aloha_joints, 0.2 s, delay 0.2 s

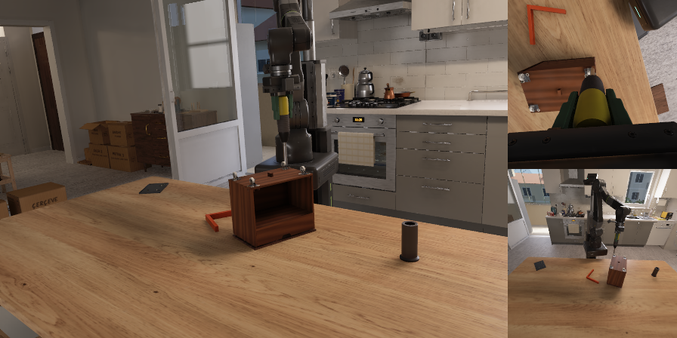R joints -29 7 103 0 71 -30, 371 98 353, -1 -1 -100, -85 52 0, 38. Torso joints 495. Base. Camera 1608 633 503, -86 -45 -23, -45 89 -7
[-0.503, 0.120, 1.806, -0.006, 1.233, -0.517, 0.34, 0.495, 0.000, 0.000, 0.000]

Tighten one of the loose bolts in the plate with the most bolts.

[-0.497, 0.126, 1.807, -0.002, 1.228, -0.525, 0.25, 0.495, 0.000, 0.000, 0.000]
